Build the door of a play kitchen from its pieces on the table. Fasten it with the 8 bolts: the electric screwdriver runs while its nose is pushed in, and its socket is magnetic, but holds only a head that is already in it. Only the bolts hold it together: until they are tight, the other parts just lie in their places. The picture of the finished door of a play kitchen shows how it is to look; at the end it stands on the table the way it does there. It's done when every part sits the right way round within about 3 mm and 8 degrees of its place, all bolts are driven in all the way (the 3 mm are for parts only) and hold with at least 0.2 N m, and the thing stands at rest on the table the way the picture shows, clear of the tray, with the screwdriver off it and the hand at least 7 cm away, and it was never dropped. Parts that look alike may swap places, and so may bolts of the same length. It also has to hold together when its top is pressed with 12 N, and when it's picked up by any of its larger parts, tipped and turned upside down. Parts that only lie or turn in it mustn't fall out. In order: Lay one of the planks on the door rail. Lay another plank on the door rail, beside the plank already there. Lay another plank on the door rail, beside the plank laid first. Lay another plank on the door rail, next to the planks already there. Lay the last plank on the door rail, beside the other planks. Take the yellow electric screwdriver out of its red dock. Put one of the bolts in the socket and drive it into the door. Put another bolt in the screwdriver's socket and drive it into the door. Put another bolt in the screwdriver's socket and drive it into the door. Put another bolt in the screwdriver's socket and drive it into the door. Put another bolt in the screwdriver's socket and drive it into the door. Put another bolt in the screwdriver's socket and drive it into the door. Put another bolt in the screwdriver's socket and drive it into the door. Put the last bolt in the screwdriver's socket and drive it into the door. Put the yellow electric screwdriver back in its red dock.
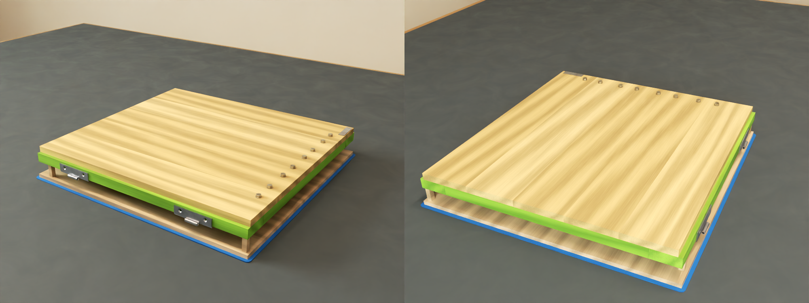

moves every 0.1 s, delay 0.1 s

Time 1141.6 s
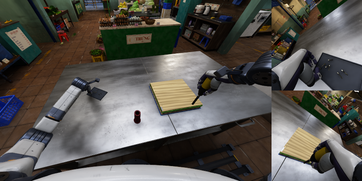C548 R581584324500600500500500600027t515524624i524566625m505566625r490543556l478542551e640553242 L403644375497600506550507413003t517466607i519440608m506457574r490460566l479461559e391610272 E500548

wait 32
L500495500
Rt501529490 L501485500499499500500
L505475500498497499500
L515472499495494497500e506492518
L522478500493491495500
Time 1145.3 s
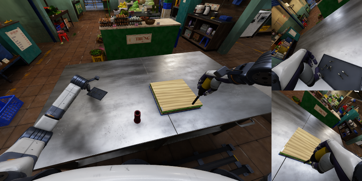C548 R582584324500600500500500600027t515524624i524566625m505566625r490543556l478542551e640553243 L405637375497600504552504415003t517466607i519440608m506457574r490460566l479461559e392607277 E500548

L524494500492490494500
L520509500493491495500
Rt503529490 L511519499495494497500
L504522499
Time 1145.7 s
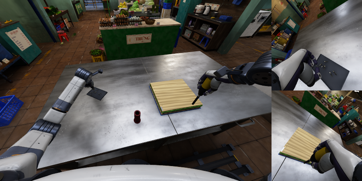C548 R581584324500600500500500600027t515524624i524566625m505566625r490543556l478542551e640553242 L414636375505600494563492423003t517466607i519440608m506457574r490460566l479461559e398608283 E500548

L501522499
L500517500
L500509500
L500503500
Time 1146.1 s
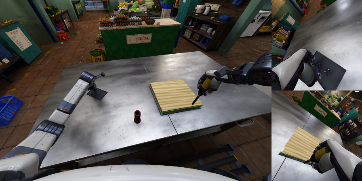C548 R582584324500600500500500600027t515524624i524566625m505566625r490543556l478542551e640553243 L415644375506600493564491423003t517466607i519440608m506457574r490460566l479461559e400610282 E500548

hold
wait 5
L500501499
L500503499
L500504500
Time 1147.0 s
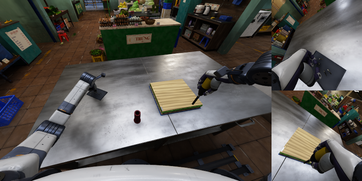C548 R582584324500600500500500600027t515524624i524566625m505566625r490543556l478542551e640553242 L415645374506600493564491423003t517466607i519440608m506457574r490460566l479461559e400611281 E500548

L500504500
L500504500
L500504500
Ri498485495 L500504499501500501500
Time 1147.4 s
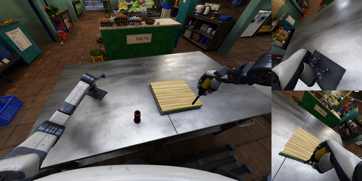C548 R582584324500600500500500600027t515524624i524566625m505566625r490543556l478542551e640553242 L415647375506600493563491423003t517466607i519440608m506457574r490460566l479461559e400611281 E500548

L500504499
L500504499
hold
hold
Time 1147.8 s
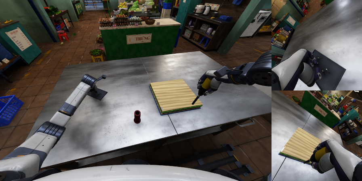C548 R582584324500600500500500600027t515524624i524566625m505566625r490543556l478542551e640553243 L415648374505600494564492423003t517466607i519440608m506457574r490460566l479461559e400612280 E500548

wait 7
Rt503529490
L500501500
L500502500
L500502500499500499500
L500502500
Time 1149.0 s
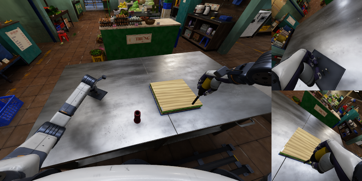C548 R581584324500600500500500600027t515524624i524566625m505566625r490543556l478542551e640553243 L415649374505600493564492423003t517466607i519440608m506457574r490460566l479461559e400612280 E500548

L500502500
Ri497485495 L500500500
Li499499500
Rt504529490
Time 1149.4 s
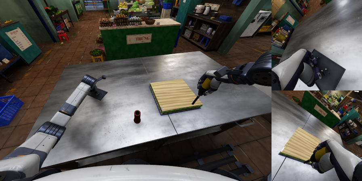C548 R581584324500600500500500600027t515524624i524566625m505566625r490543556l478542551e640553243 L415649374505600493564491423003t517466607i519440608m506457574r490460566l479461559e400612281 E500548

hold
hold
Rt503529490
hold
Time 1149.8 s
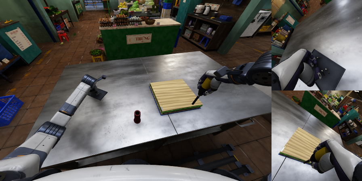C548 R582584324500600500500500600027t516524624i524566625m505566625r490543556l478542551e640553243 L415649374505600493564491423003t517466607i518440608m506457574r490460566l479461559e400612281 E500548

hold
Rt502529490
Rm501489496
hold
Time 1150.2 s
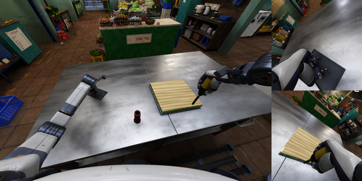C548 R581584324500600500500500600027t516524624i524566625m505566625r490543556l478542551e640553243 L415649374505600493564491423003t517466607i518440608m506457574r490460566l479461559e400612281 E500548

hold
L500501500
hold
L500502500
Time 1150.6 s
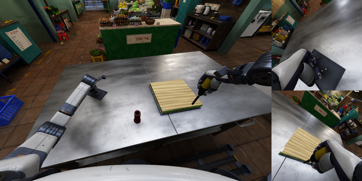C548 R581584324500600500500500600027t516524624i524566625m507566625r490543556l478542551e640553243 L415649375505600493564491423003t517466607i518440608m506457574r490460566l479461559e400612281 E500548

L500503500
L500500500i500500501
hold
hold
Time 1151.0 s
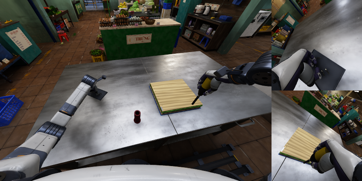C548 R581584324500600500500500600027t516524624i524566625m507566625r490543556l478542551e640553243 L415649375505600493563491423003t517466607i518440608m506457574r490460566l479461559e401612281 E500548

hold
hold
hold
hold
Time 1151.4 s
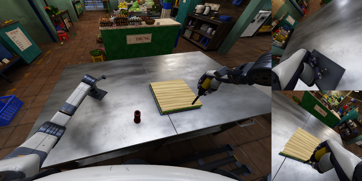C548 R581584324500600500500500600027t516524624i524566625m507566625r490543556l478542551e640553243 L415649375505600493564491423003t517466607i518440608m506457574r490460566l479461559e401612281 E500548

hold
hold
Rt503529490 Li499499501
hold
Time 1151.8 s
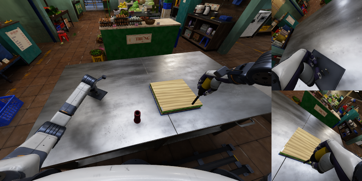C548 R581584324500600500500500600027t516524624i524566625m507566625r490543556l478542551e640553243 L415649375505600493564491423003t517466607i518440608m506457574r490460566l479461559e401612281 E500548

hold
L500501499
L500502499
L499502498
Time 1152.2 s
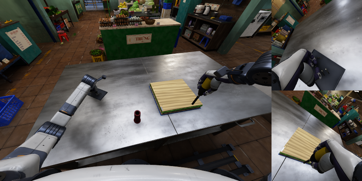C548 R581584324500600500500500600027t516524624i524566625m507566625r490543556l478542551e640553243 L415649375505600493563491423003t517466607i518440608m506457574r490460566l479461559e400612281 E500548

L498502497500501500500
L498502496
L498501496500500500500
L498501496
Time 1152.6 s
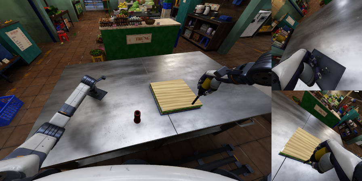C548 R581584324500600500500500600027t516524624i524566625m507566625r490543556l478542551e640553243 L414649373505600493563492423003t517466607i518440608m506457574r490460566l479461559e399612279 E500548

L497501497
Ri498486495 L497501497i499498500
L498501497
L498501497
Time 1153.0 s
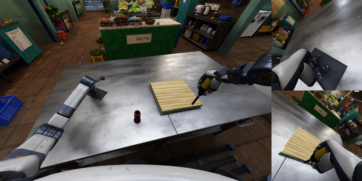C548 R581584324500600500500500600027t516524624i524566625m507566625r490543556l478542551e640553243 L413649372505600493563492423003t517466607i518439608m506457574r490460566l479461559e399612278 E500548

L498501497
L499501497
Rm499488495 L499501497i500500501
L498501497
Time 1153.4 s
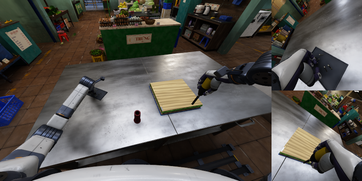C548 R581584324500600500500500600027t516524624i524566625m507566625r490543556l478542551e640553243 L413649371505600493563492423004t517466607i518439607m506457574r490460566l479461559e398612277 E500548

L498501496
L498501496
L498501497
L497501497i499500501
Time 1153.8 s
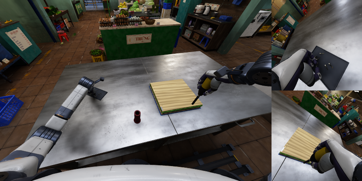C548 R581584324500600500500500600027t516524624i524566625m506566625r490543556l478542551e640553243 L412649370505600493563492423003t517466607i518440608m506457574r490460566l479461559e397613276 E500548

L498500497
L499498498
L500494499
L500487500
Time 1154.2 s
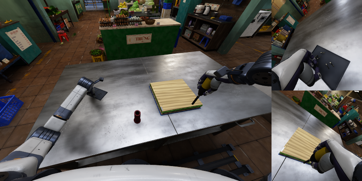C548 R582584324500600500500500600027t516524624i524566625m506566625r490543556l478542551e640553242 L412648369505600493563491423003t517466607i518439609m506457574r490460566l479461559e396612275 E500548

L500479500
L500474500i500500499
L500477500
L500488500
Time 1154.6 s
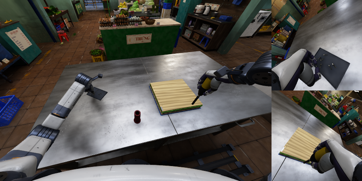C548 R582584324500600500500500600027t516524624i524566625m506566625r490543556l478542551e640553243 L412640369505600493563492423003t517466607i518439608m506457574r490460566l479461559e395611277 E500548

hold
hold
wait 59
Ri497486496
hold
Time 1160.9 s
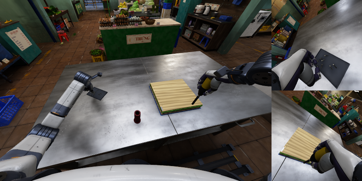C548 R581584324500600500500500600027t516524624i524566625m506566625r490543556l478542551e640553243 L412638369505600493563491423003t517466607i518439608m506457574r490460566l479461559e395610278 E500548

hold
hold
hold
hold
hold
hold
hold
hold
hold
hold
Rt502529490
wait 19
Rt501529490
hold
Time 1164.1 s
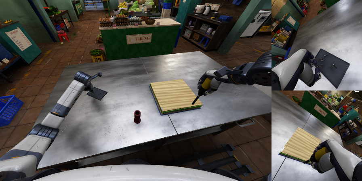C548 R581584324500600500500500600027t516524624i523566626m506566625r490543556l478542551e640553242 L412638369505600493563491423003t517466607i518439608m506457574r490460566l479461559e395610278 E500548

hold
Rt502529490
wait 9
L498493501500502500500
L497484502501504501500
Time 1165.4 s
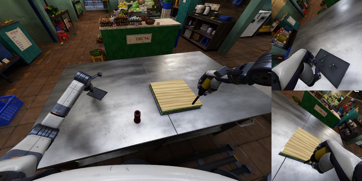C548 R581584324500600500500500600027t515524624i523566625m506566625r490543556l478542551e640553242 L412638369505600493563491423003t517466607i518439608m506457574r490460566l479461559e395610278 E500548

L494483505502508501500
Rt503529490 L491491508502513501500
L488497510503517502500
L487500510504518502500
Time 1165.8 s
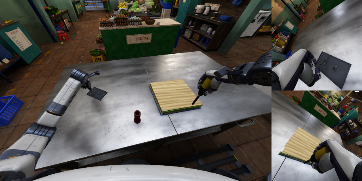C548 R581584324500600500500500600027t515524624i523566625m506566625r490543556l478542551e640553243 L410633371503600495554494416003t517466607i518439608m506457574r490460566l479461559e392607278 E500548

L488502509504517501500
L488504508504517501500
L491512506503514501500
L494522504502509501500
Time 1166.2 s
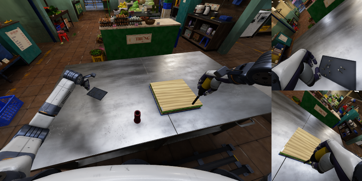C548 R581584324500600500500500600027t515524624i523566626m506566625r490543556l478542551e640553242 L404634375499600500528500404003t517466607i518439608m506457574r490460566l479461559e387605274 E500548

L497526503501504500500
L499524501
L500515500
L500506499
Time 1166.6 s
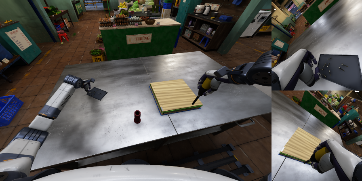C548 R582584324500600500500500600027t515524624i523566626m506566625r490543556l478542551e640553242 L403644376499600501523501403003t517466607i518439608m506457574r490460566l479461559e388607272 E500548

hold
hold
hold
hold
hold
hold
hold
hold
hold
hold
hold
hold
hold
hold
hold
hold
Rm500488496
hold
hold
hold
hold
hold
hold
hold
hold
hold
hold
Rm500488495
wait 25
Ri499486496
hold
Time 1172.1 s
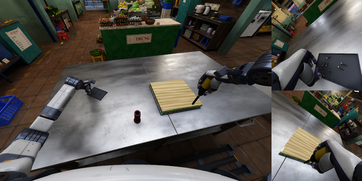C548 R581584324500600500500500600027t515524624i523566626m506566625r490543556l478542551e640553242 L403644376499600501523501403003t517466607i518439608m506457574r490460566l479461559e388607272 E500548

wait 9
Rt503529490
hold
hold
hold
hold
hold
hold
hold
Rt504529490
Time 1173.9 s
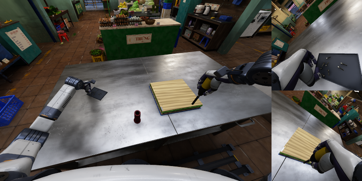C548 R581584324500600500500500600027t515524624i525566626m506566625r490543556l478542551e640553242 L403644376499600501523501403003t517466607i518439608m506457574r490460566l479461559e388607272 E500548

hold
hold
Rt503529490
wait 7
Ri497486495
hold
hold
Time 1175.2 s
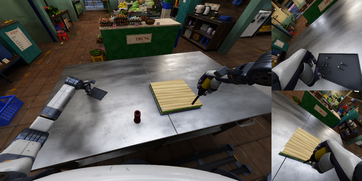C548 R581584324500600500500500600027t516524624i525566626m506566625r490543556l478542551e640553243 L403644376499600501523501403003t517466607i518439608m506457574r490460566l479461559e388607272 E500548

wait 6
Rt502529490
hold
hold
hold
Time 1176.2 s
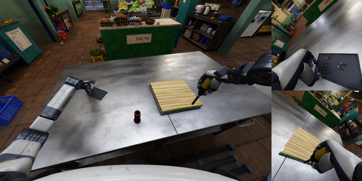C548 R581584324500600500500500600027t516524624i524566625m506566625r490543556l478542551e640553243 L403644376499600501523501403003t517466607i518439608m506457574r490460566l479461559e388607272 E500548

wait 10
L501501501
L504504502500499500500
L506506504500498500500e504501504
L506507504500498500500
L505507503
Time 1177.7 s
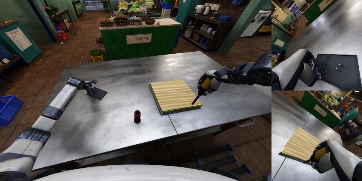C548 R582584324500600500500500600027t516524624i524566625m506566625r490543556l478542551e640553242 L405647378499600501525501403003t517466607i518439608m506457574r490460566l479461559e389608273 E500548

L504507502500499500500
L502505501
hold
L499501500
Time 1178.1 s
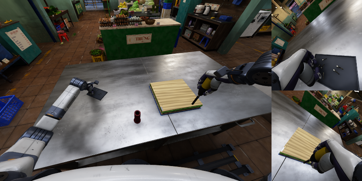C548 R581584324500600500500500600027t516524624i524566625m506566625r490543556l478542551e640553242 L406649378499600501526501403003t517466607i518439608m506457574r490460566l479461559e391609274 E500548

hold
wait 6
L500501500
L500502499
L501503499
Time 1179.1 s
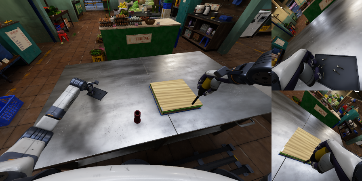C548 R582584324500600500500500600027t516524624i524566625m506566625r490543556l478542551e640553242 L406649378499600501526501403003t517466607i518439608m506457574r490460566l479461559e391609274 E500548

L501503499
L501503500
L500503499
L500503499
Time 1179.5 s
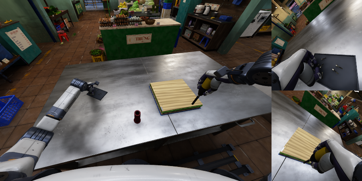C548 R582584324500600500500500600027t516524624i524566625m506566625r490543556l478542551e640553242 L406650378499600501526501403003t517466607i518439608m506457574r490460566l479461559e391609274 E500548

L500503499
L500503500
L500503500
L500500500
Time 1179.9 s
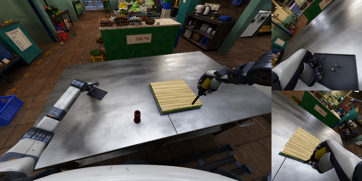C548 R581584324500600500500500600027t516524624i524566625m506566625r490543556l478542551e640553243 L406651378499600501526501403003t517466606i518440607m506457574r490460566l479461559e391610274 E500548

Lt501500500
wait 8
L500501500
L499502500i500501501
L499503500t500499500i500501500
L500504500t500497498i501503498m500500497r500500498l500500498
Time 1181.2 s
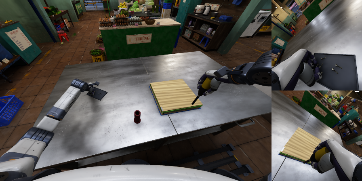C548 R581584324500600500500500600027t516524624i524566625m506566625r490543556l478542551e640553243 L406651378499600501526501403003t518466606i518440608m506457574r490460566l479461559e391610274 E500548

Lt500496498r500500497
Li500503499m500500497l501500497
Lt500499500m500500497r500500497
Lm500500497r500500497l501499498
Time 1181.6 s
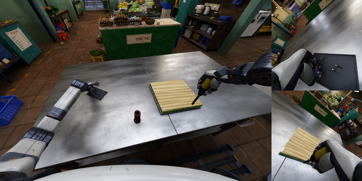C548 R581584324500600500500500600027t516524624i524566625m506566625r490543556l478542551e640553243 L406651378499600501526501403000t518462604i519443605m506457570r490460562l479461556e391610274 E500548

Lt500499500m500500497l500500498
Li500501501m500500497r500500497l500500498
Lm500500497l500500498
Lt500499500i500501501r500499498l500499498
